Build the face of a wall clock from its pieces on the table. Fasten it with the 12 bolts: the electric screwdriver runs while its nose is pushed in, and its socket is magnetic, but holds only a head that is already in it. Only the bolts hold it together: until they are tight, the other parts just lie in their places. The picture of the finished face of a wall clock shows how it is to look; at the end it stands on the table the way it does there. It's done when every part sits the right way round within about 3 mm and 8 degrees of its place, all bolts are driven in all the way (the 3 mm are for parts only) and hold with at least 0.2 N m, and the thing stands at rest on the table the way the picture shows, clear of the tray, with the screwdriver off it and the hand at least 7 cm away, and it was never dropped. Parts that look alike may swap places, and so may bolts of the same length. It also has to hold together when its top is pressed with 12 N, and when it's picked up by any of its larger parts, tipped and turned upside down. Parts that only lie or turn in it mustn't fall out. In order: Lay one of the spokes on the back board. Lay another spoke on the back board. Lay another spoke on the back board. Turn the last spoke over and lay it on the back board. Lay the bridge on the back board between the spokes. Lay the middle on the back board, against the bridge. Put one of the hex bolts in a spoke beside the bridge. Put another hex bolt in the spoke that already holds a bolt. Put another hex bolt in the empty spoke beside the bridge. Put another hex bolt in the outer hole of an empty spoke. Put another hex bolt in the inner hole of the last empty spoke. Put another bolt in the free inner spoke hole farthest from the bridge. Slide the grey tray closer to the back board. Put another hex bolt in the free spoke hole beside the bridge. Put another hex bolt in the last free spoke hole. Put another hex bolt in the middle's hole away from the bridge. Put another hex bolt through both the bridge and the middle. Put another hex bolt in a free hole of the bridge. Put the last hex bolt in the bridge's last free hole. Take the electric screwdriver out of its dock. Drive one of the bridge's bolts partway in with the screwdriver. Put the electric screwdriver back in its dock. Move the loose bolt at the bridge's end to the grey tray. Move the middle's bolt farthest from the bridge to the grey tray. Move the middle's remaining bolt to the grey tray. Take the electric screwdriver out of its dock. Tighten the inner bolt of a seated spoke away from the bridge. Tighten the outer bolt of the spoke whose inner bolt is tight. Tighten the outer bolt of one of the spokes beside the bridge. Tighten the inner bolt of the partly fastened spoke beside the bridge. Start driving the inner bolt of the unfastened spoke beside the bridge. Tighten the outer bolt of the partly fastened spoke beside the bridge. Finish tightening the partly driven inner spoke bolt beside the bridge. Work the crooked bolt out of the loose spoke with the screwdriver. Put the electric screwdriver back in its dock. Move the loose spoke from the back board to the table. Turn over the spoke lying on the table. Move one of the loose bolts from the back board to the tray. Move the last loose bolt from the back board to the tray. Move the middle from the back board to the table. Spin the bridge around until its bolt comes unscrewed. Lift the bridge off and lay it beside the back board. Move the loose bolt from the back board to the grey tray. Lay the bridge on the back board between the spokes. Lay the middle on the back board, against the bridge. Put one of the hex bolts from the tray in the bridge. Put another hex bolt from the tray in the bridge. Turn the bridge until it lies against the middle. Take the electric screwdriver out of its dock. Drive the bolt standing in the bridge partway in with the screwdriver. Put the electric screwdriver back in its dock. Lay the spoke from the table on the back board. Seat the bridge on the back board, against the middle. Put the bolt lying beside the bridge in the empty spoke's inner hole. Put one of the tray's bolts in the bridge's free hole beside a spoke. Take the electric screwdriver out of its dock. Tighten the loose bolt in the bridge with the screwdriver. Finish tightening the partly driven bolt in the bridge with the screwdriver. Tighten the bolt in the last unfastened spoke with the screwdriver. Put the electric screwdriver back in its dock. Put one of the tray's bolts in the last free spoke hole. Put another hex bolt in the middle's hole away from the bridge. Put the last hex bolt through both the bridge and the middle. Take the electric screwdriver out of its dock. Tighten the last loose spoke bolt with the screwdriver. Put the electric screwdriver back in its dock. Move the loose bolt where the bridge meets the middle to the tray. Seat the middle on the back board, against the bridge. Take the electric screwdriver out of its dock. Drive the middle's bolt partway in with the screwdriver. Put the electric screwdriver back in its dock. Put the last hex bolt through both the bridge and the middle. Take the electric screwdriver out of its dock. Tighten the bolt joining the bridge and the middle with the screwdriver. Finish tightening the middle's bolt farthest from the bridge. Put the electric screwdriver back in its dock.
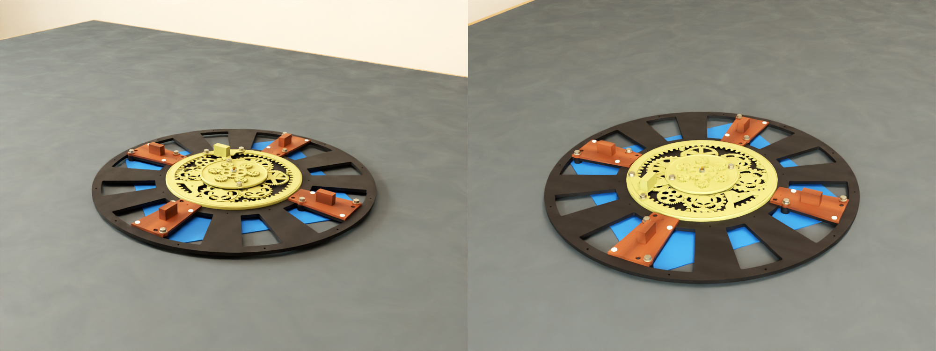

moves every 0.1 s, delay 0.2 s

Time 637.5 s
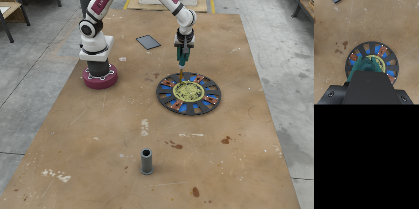C543 R533662500504594535599500489028

hold
hold
R500503500
hold
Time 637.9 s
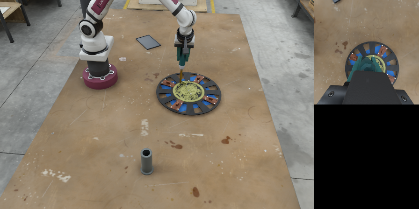C543 R533662500504594535599500488028

hold
R500503500
hold
hold
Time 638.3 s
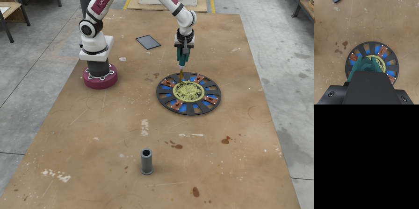C543 R533662500504594535599500489028

hold
hold
hold
hold
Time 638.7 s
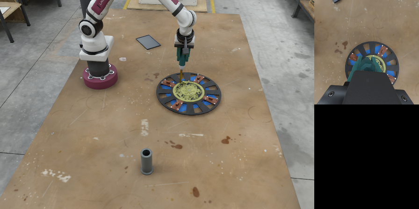C543 R533662500504594535599500489028

hold
R500502500
R500500500
R500498500
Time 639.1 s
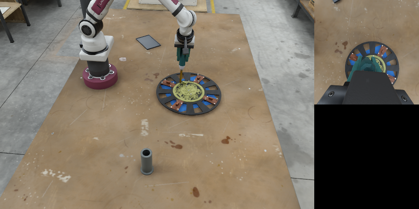C543 R533662500504594535599500489028

R500498500
R500498500
hold
hold
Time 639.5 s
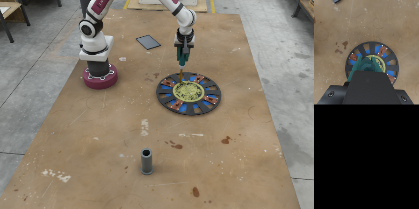C543 R533662500504594535599500489028

hold
hold
hold
hold
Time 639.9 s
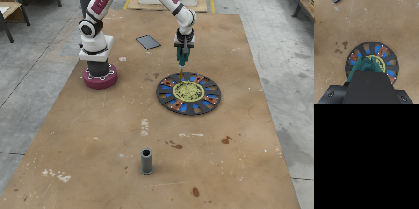C543 R533662500504594535599500489028

hold
hold
hold
hold
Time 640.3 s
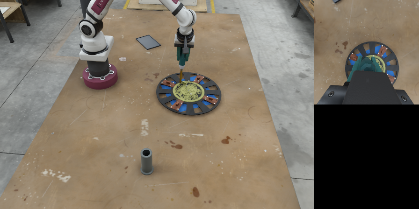C543 R533662500504594535599500489028

hold
hold
hold
hold
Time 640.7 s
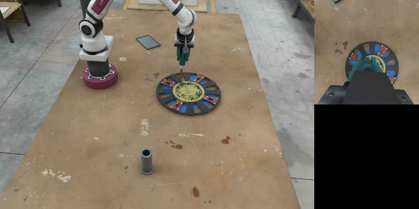C543 R533662500504594535599500489028

R500499501499500500500
R500501506495500500500
R501502511490499500500
R501504516486499501500
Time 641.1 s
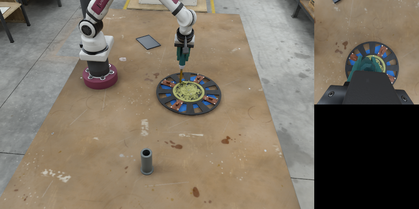C543 R533662500504594534599500489028

R502505519483500502500
R502506520482500502500
R502506519484500501500
R502506517487500500500
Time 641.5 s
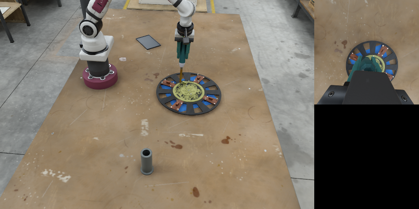C543 R533663507502599514599500489028

R502505514490500500500
R502501509495499500500
R501497504500499500500
R500490499505500500500
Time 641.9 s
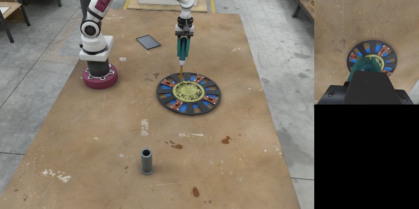C543 R534665513500600493599499489028

R500486495508502499500
R503487493508506497500
R508490492508511495500
R514490490511520492500
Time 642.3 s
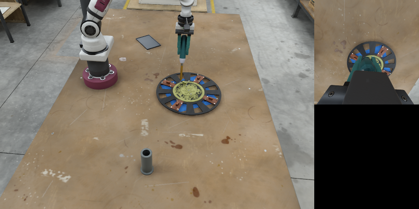C543 R534662514501600497599499489028

R518488487515528491500
R520491485517531492500
R520495484517530493500
R516499487513524495500
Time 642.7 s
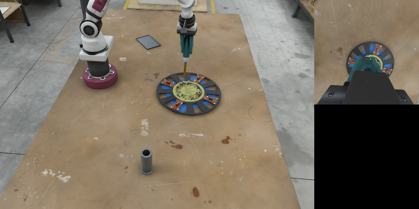C543 R539658509512599512592493462028

R510501491508516498500
R504501496504508499500
hold
R500499500500501500500
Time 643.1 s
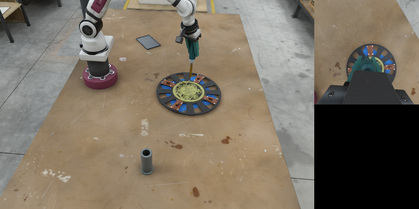C543 R546657504525594525573499432028

hold
hold
hold
hold
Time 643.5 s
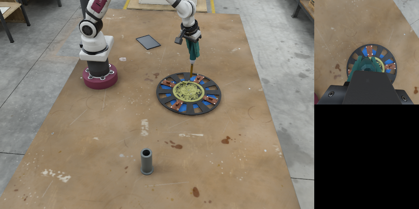C543 R546657503526593525571499430028

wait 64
R500499500500500501500
R502501500498500504500
R505503501497500507500
R507504501496500508500
R507503500496500508500
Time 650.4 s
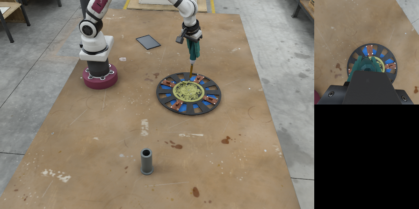C543 R547658504522595523571501430028

R506503500497499507500
R504503500497500505500
R501503499
R499502499
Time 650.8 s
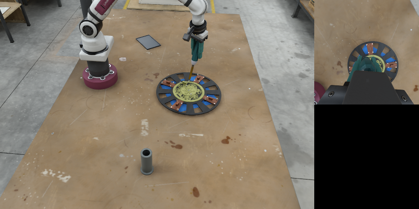C543 R549660504510598519571506430028

R499501499
hold
hold
hold
R500499500500500501500
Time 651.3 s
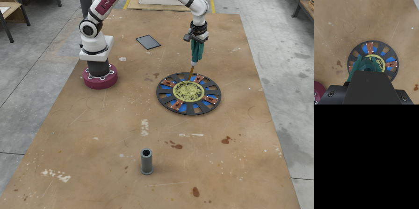C543 R549661503510598517571505430028

hold
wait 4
R501499500
R501499500500501500500
hold
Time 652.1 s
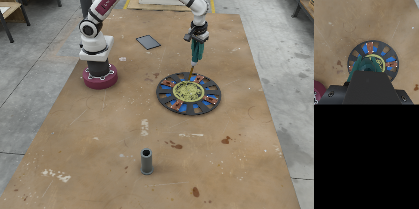C543 R550661503509598517571506430028

hold
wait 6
R500501500
R499503499
R499503499
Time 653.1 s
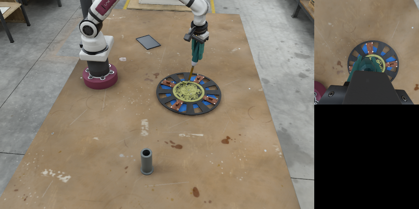C543 R550661503509598517570506429028

R499502500
R500502500
R499503500
R499503499
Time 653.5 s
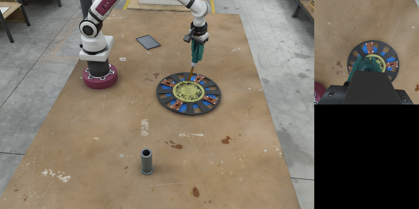C543 R550662503509598517570506429028

R500499500500500500500
hold
hold
hold
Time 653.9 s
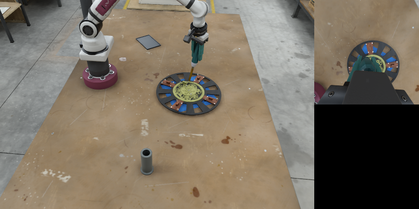C543 R550662503510598518570506429028

hold
hold
hold
hold
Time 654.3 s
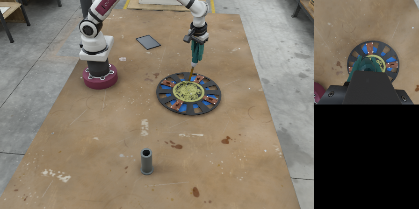C543 R550662503510598518570506429028

hold
hold
hold
R500501500
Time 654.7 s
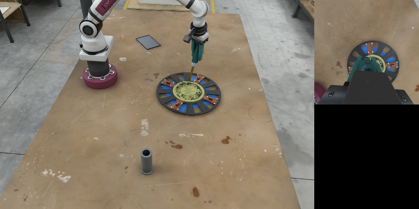C543 R550662503510598518570506429028

R499502500
hold
R499503499
R499504499
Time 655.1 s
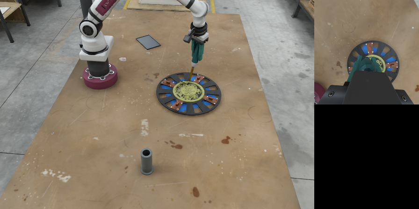C543 R550662503510598518570506429028

R499505500
R499505500
R499505500
R499505499
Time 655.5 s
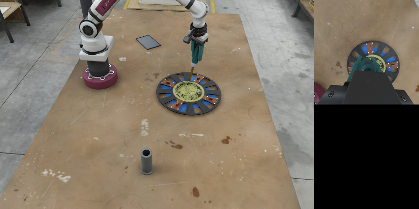C543 R550663503510598518570506429028

hold
R499499500500500500500
hold
hold
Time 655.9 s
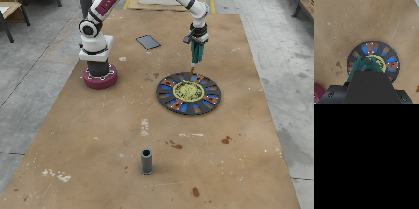C543 R550662503510598518570506429028

hold
hold
hold
hold
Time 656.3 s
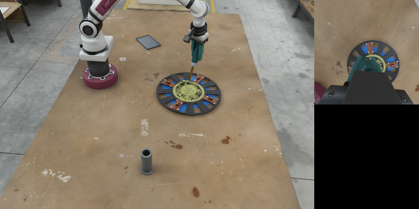C543 R550662503510598518570506429028

hold
hold
hold
hold
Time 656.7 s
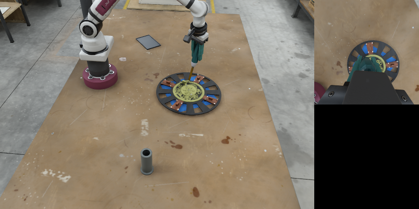C543 R550662503510598518570506429028

hold
R501502501
R501501501
R501500501
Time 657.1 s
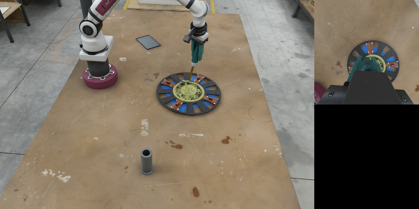C543 R550662503510598518570506429028

R501498501
R501497501
R501496501
hold
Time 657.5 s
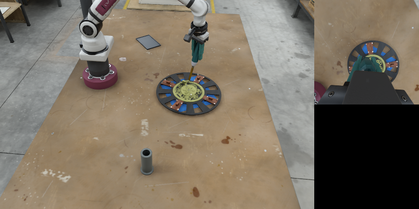C543 R550661503509598518570506429028

hold
hold
hold
hold
